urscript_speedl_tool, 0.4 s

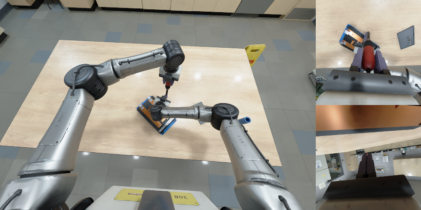R 52 659 310, 35 52 78, -91 0 41, 0. L 58 476 324, 0 100 0, 96 0 -29, 30. Base. Camera 734, 0 93 36, 100 0 0

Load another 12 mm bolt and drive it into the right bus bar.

speedl(in_tool([0.000, 0.000, 0.000, 0.00, 0.00, 0.00]), a=5) # right
rq_move(255) # right
speedl(in_tool([0.000, 0.000, 0.000, 0.00, 0.00, 0.00]), a=5) # left
rq_move(255) # left
set_base([0.000, 0.000, 0.000])
